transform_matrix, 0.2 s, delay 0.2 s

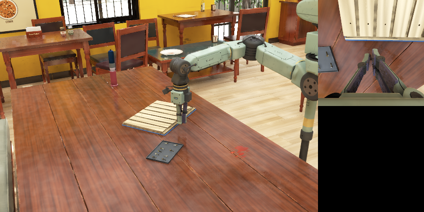R 632 -363 52, 0 -3 -100, -81 -58 1, 6. Base. Camera 1226 836 690, -35 -85 -39, -92 40 -5
matrix: 0.584 -0.812 0.003 0.632 -0.811 -0.584 -0.029 -0.363 0.025 0.015 -1.000 0.052; gripper: 0.006
base: 0.000 0.000 0.000

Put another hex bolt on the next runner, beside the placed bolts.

matrix: 0.580 -0.815 0.012 0.571 -0.812 -0.579 -0.072 -0.439 0.066 0.032 -0.997 0.052; gripper: 0.000
